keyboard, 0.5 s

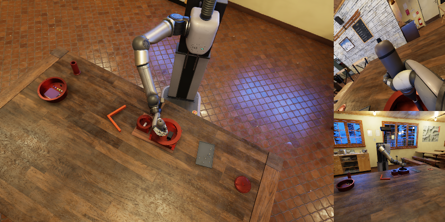R 99 1004 480, 78 18 -60, -62 11 -77, 0, tips 13 39 102, 17 46 104, 3 47 104, -11 44 101. Base. Camera 1168, 9 85 52, 100 -10 0

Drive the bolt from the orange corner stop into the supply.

> d4 r1 w8 k3 j1
